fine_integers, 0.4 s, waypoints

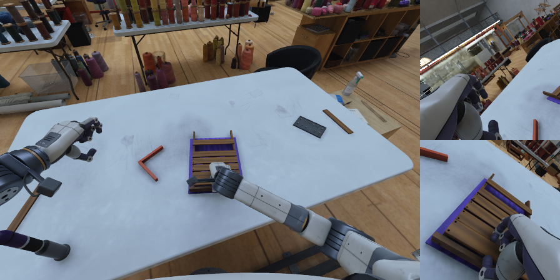R 463 -33 34, 0 8 -100, 100 1 0, 15, tips 16 26 107, 17 66 108, 6 45 63, -10 43 56, -22 42 51. L 467 299 299, 53 -21 -82, -77 28 -57, 27, tips 16 -18 106, 16 -76 107, 6 -43 74, -10 -40 66, -21 -39 60. Base. Head -3 49. Camera 128 -4 684, 65 -3 -76, -5 -100 0
46273,-3282,3417,-21670,-21895,-895,1495,1636,2571,10698,1728,6641,10782,620,4491,6284,-1045,4300,5602,-2191,4204,5088,46734,29880,29895,-15577,22237,-7102,2660,1581,-1800,10617,1620,-7575,10726,627,-4346,7384,-959,-4011,6569,-2134,-3883,5951,0,0,0,-466,8620

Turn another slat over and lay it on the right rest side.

46271,-3279,3427,-21668,-21898,-892,2158,1527,2064,10776,1689,7203,10797,620,4491,6184,-1045,4300,5501,-2120,4112,5149,46727,29879,29893,-15577,22237,-7100,2659,1572,-1779,10608,1589,-7578,10719,628,-4347,7395,-959,-4011,6575,-2112,-3889,5904,4,-15,0,-466,8620
